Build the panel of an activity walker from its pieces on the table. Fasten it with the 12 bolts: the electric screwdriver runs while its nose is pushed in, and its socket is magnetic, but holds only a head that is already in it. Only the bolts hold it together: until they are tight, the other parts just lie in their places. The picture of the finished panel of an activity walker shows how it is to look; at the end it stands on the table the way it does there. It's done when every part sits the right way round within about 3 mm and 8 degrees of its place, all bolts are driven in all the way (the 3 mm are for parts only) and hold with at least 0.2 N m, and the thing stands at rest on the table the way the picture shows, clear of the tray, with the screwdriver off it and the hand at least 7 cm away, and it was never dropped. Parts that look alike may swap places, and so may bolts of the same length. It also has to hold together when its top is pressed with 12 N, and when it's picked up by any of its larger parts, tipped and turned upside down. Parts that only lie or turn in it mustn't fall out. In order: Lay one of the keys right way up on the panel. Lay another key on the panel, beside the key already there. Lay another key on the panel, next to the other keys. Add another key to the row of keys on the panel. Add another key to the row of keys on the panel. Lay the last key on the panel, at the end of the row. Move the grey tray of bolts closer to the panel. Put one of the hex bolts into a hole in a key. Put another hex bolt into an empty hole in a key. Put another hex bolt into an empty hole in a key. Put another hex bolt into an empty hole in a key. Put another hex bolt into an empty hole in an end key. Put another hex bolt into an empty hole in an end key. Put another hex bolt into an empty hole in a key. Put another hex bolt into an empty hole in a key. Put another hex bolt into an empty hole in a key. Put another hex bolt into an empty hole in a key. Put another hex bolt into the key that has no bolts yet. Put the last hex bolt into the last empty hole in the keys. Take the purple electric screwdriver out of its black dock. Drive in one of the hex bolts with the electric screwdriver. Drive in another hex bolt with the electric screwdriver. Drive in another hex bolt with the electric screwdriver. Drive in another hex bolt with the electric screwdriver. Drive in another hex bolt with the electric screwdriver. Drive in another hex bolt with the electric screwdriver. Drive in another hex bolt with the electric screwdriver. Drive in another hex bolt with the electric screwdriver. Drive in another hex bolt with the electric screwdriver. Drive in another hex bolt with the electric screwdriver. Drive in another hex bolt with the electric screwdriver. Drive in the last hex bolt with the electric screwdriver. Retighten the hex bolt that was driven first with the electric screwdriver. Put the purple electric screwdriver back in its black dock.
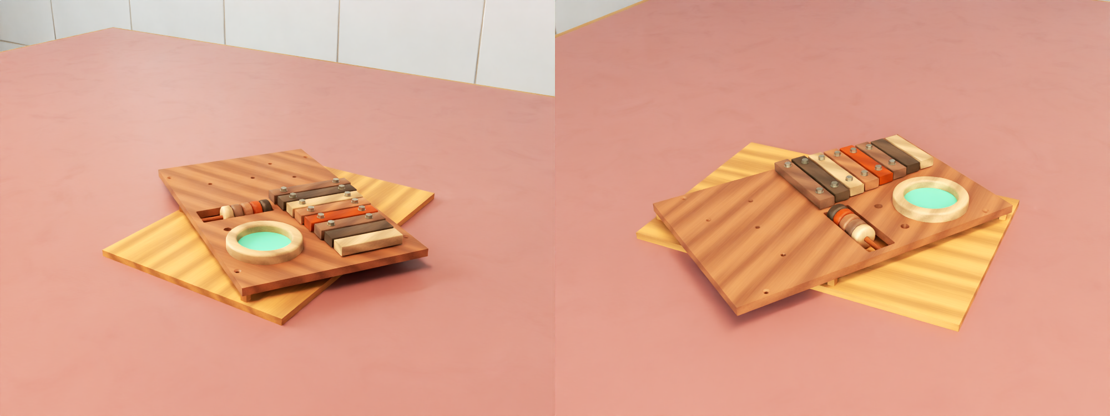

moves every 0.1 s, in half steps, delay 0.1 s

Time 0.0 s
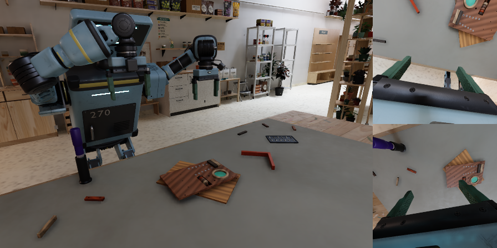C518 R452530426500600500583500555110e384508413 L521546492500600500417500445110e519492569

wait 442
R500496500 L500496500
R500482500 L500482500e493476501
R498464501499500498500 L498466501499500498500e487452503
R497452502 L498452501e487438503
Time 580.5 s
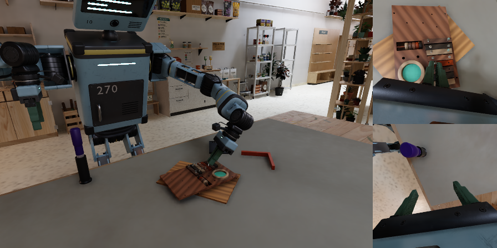C518 R379548411500600500549500413085e302503418 L520604440442581490482499598006e529535515

hold
hold
hold
hold
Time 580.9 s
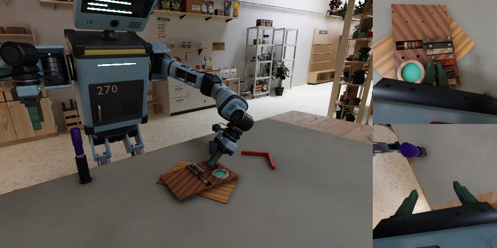C518 R379548411500600500549500413085e302503418 L520605440442581490482499598006e530534515

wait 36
L500502500
L500504500
hold
L500502500
L500504500
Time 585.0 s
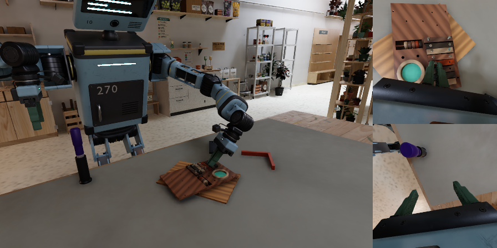C518 R379548411500600500549500413085e302503418 L520605440442581490482499598006e529535515

L500504500
L500504500
L500504500
L500504500
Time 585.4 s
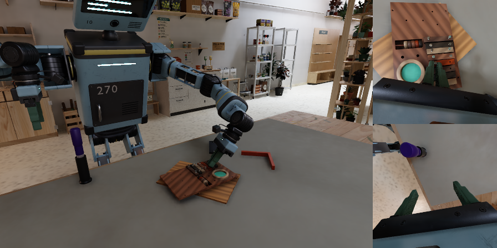C518 R379548411500600500549500413085e302503418 L520606440442581490482499598006e529535515

hold
hold
hold
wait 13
L500500500500500500515
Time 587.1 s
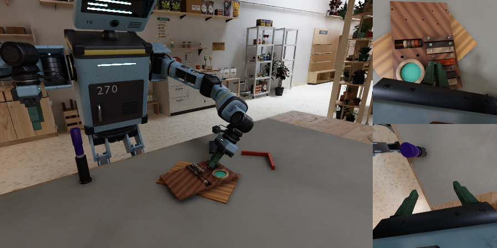C518 R379548411500600500549500413085e302503418 L520607440442581490482499598006e529535515

L500500500500500500506
hold
hold
hold
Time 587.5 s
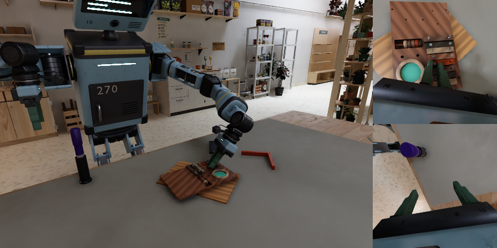C518 R379548411500600500549500413085e302503418 L520607440442581490482499598012e529535515

hold
hold
L500498500
L500492500
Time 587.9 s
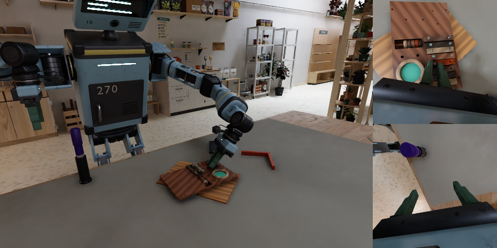C518 R379548411500600500549500413085e302503418 L520606440442581490482499598012e529535515

L501486502
L502482506500500497500
L506480513501502492500
L509476524503504485504
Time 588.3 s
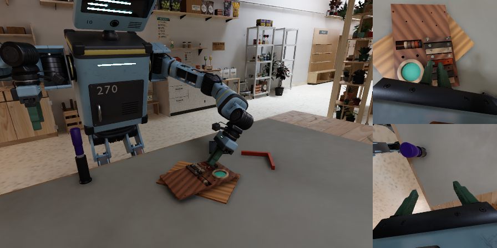C518 R379548411500600500549500413085e302503418 L521603442444583490482500598012e532533518

L514478537504504476500
L518480552505506468500
L522482567505508461500e533450558
L526486574505508455500
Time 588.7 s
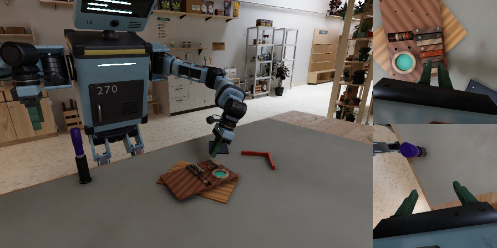C518 R379548411500600500549500413085e302503418 L525598453465594496487500599016e538524529

L527488576506508452500
L526494579506508452500
L526496579506510452500
L526500579506510452500
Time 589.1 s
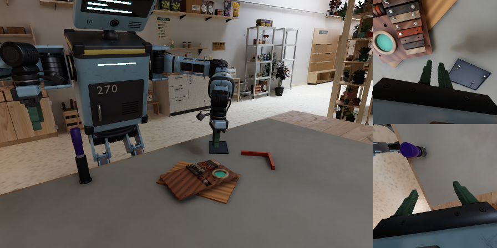C518 R379548411500600500549500413085e302503418 L530597468497600500492500600016e542518539

L528500574503508452500
L530504576502508450500
L530508576502510450500e502498542
L528514577500510452500
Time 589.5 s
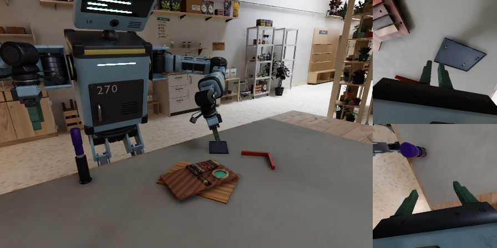C518 R379548411500600500549500413085e302503418 L536597487538593501499499600016e543516552

L528520577499510450500
L527528573498508453500
L527532566496508457500
L522534557497508461500
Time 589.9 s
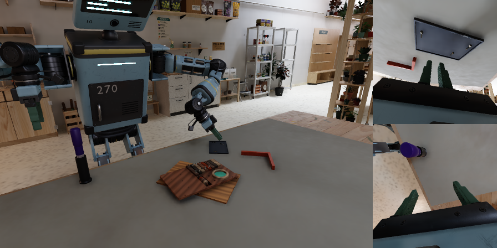C518 R379548411500600500549500413085e302503418 L542603503567574496506500600016e542521559

L516532546498506468500
L510526533498504478500
L506522521497502487500e495524507
L502516509498502494500
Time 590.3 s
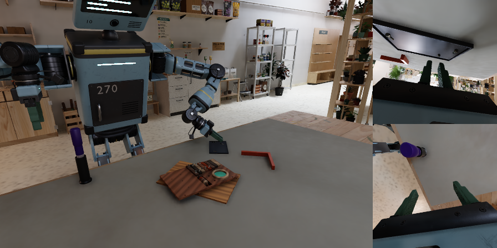C518 R379548411500600500549500413085e302503418 L545608511579561493509500600016e541526560

L501510504
L500504500
hold
L502502499
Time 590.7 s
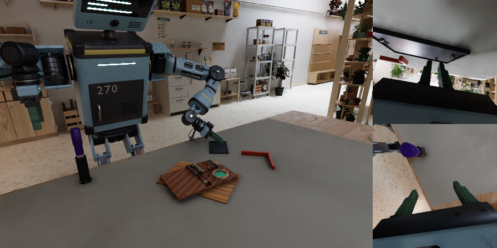C518 R379548411500600500549500413085e302503418 L545610512580560492510500600016e541528560

hold
L500500500
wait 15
L500500500502500499495
L500502500
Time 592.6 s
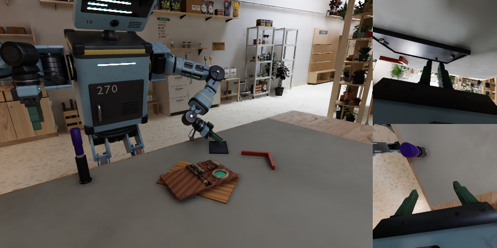C518 R379548411500600500549500413085e302503418 L545611512579560492510500600016e541528560

L500504500500502500500
L500508500
L498510501500502500500
L497510500
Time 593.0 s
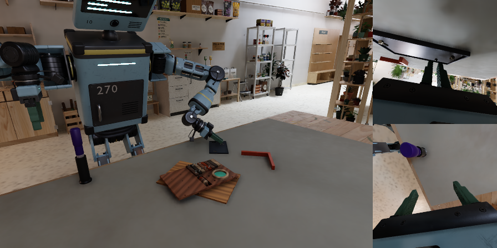C518 R379548411500600500549500413085e302503418 L545612512580560492511500599011e540529560

L500508500
L500506500
hold
hold
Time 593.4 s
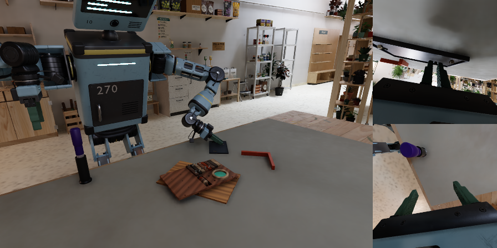C518 R378548411500600500549500413085e302503418 L545613511580560491511500599011e540530559

L501502502501500502489
hold
hold
L500502500500500500500
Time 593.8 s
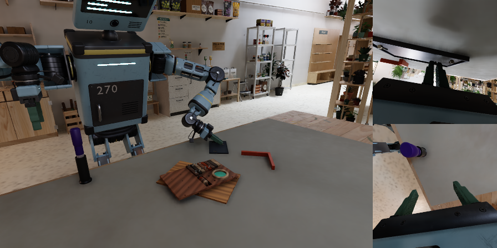C518 R379548411500600500549500413085e302503418 L545613511580560491511500599006e540529559

hold
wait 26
L501498502
L499490498500500503500
L497480492501500507500
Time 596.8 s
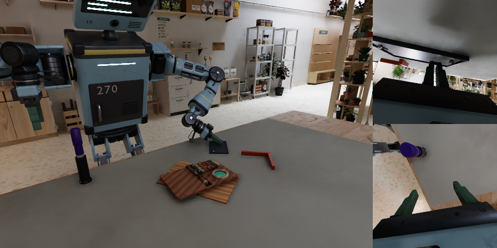C518 R379548411500600500549500413085e302503418 L544612511579560491511500599006e540529560

L489472480503500513500
L484462467503500520500
L479456451504500530500
L473456440505500539500
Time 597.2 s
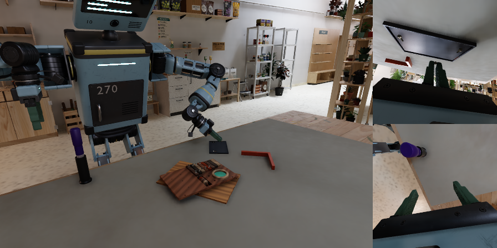C518 R379548411500600500549500413085e302503418 L541604504569572492511500599006e542523561

L467460429506500546500
L463468425507500551500
L463478425507500553500
L463488425507500553500
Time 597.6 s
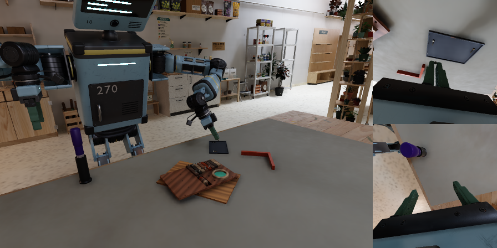C518 R379548411500600500549500413085e302503418 L534597488538592496512499599006e543517555

L464494422507500553500e501490443
L462500420505500552500
L461504421505500552500
L461506421508500552500
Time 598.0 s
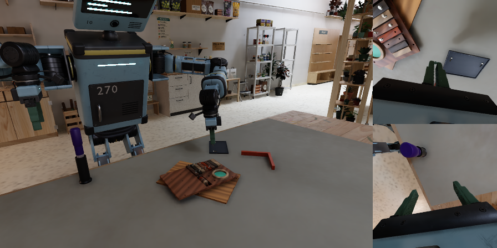C518 R379548411500600500549500413085e302503418 L527597473504600500512499599006e543516545

L462510423507500551500
L463516427506498549500
L469518438505498542500
L476520450503500533500
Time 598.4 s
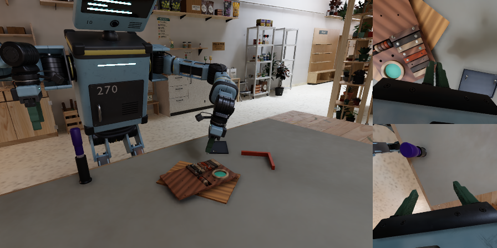C518 R379548411500600500549500413085e302503418 L518600455463593505512499599006e537525525

L483520465501500524500
L488520479501500514500e481516469
L496516488501500507500
L499510496
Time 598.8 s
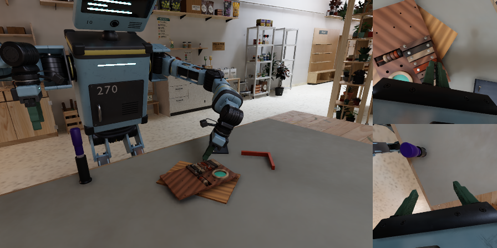C518 R379548411500600500549500413085e302503418 L516603449452587506512500599006e533529519

L500506500
hold
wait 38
L499502498
L499504498
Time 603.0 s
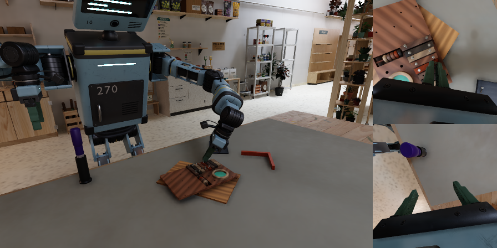C518 R379548411500600500549500413085e302503418 L516604449451587506512500599006e532530517

hold
L500504500
L500504500
L500504500
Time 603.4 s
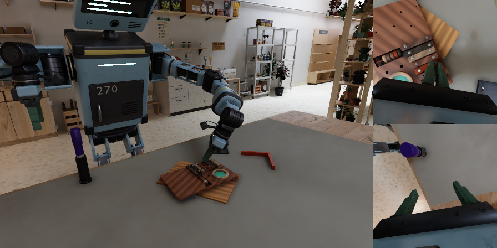C518 R379548411500600500549500413085e302503418 L515605449451587506512500599006e532531517

L500506500
L500506500
L500504500
L500502500
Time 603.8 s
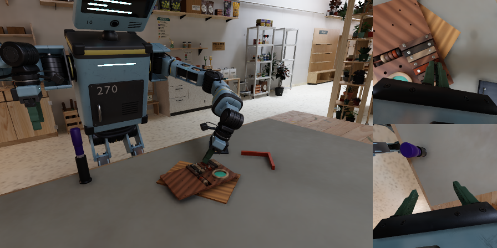C518 R379548411500600500549500413085e302503418 L515606449451587506512500599006e532531517

hold
hold
hold
hold
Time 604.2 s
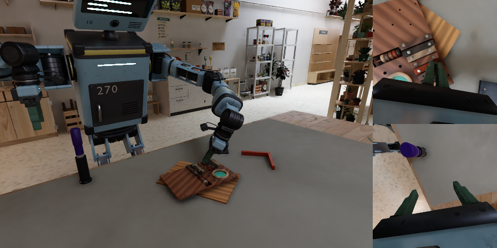C518 R379548411500600500549500413085e302503418 L515607449451587506512500599006e532531517

hold
hold
hold
hold
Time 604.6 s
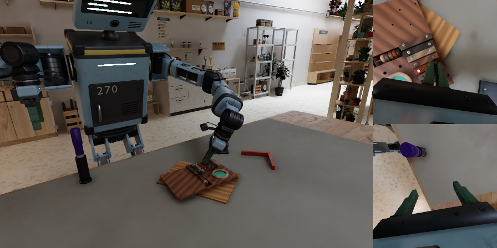C518 R379548411500600500549500413085e302503418 L515607449451587506512500599006e532531517

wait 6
L500500500500500500515
L500500500500500500506
hold
hold
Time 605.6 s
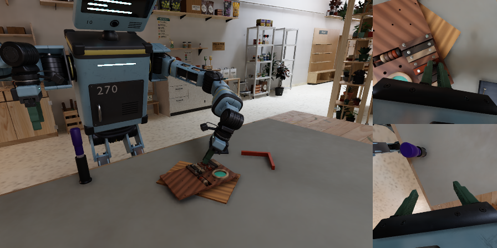C518 R379548411500600500549500413085e302503418 L515607449451587506512500599012e532531517

hold
hold
L500498500
L498492501
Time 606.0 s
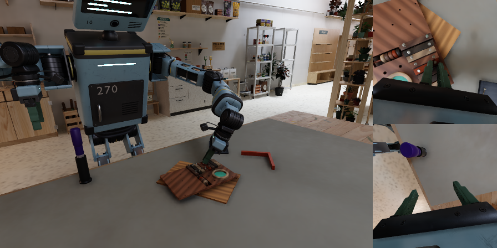C518 R379548411500600500549500413085e302503418 L515607449451587506512500599012e532531517

L500484503
L502478506501500494500
L507474512499500488504
L510476523495500478500
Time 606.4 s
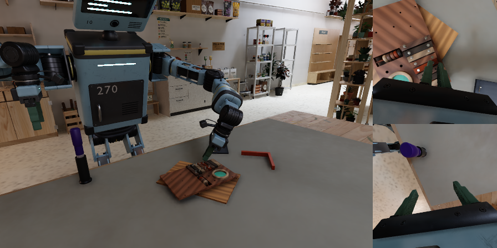C518 R379548411500600500549500413085e302503418 L516602450455589506512499599014e534528520

L514476534496500470500
L519478544496500460500
L521484549494500454500e523454548
L522488554494498451500
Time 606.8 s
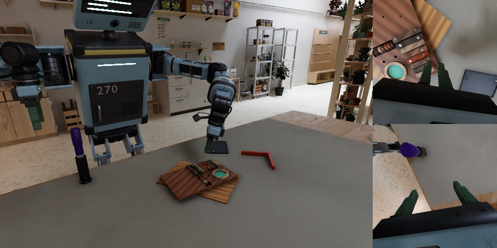C518 R379548411500600500549500413085e302503418 L520598460483599503512499599016e540519531

L523492555494498451500
L522500557496500450500
L523502555495500448500
L523510555493500447500
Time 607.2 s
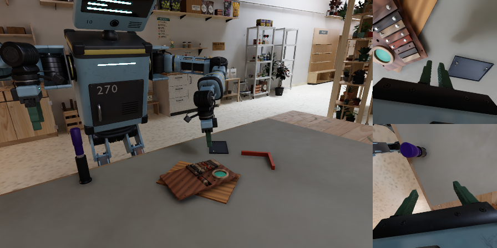C518 R379548411500600500549500413085e302503418 L525597472522598498511499599016e542515538

L525518554495500448500
L524526553494500451500
L521534549494500451500
L518536542495500458500
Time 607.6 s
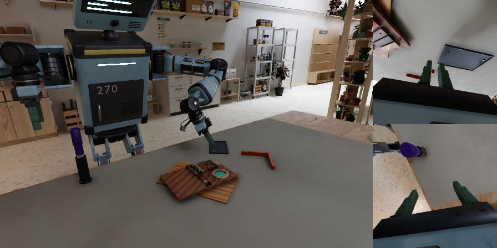C518 R379548411500600500549500413085e302503418 L530602484557582494510499599016e542520539

L515536532497500467500e489534480
L510532523497500477500
L507526515497500487500
L503518508499500493500
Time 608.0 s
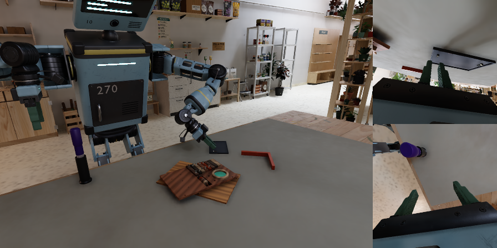C518 R379548411500600500549500413085e302503418 L532609489570571493510500599016e540526537

L502510503
hold
L500502500
hold
hold
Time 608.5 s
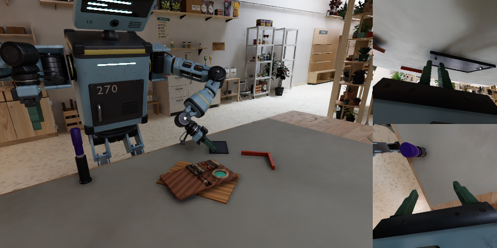C518 R379548411500600500549500413085e302503418 L532611490572569493510500599016e539528536

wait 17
L500500500500500500496
L500500500500504500500
L499502498500510500500
L500504497500512500500
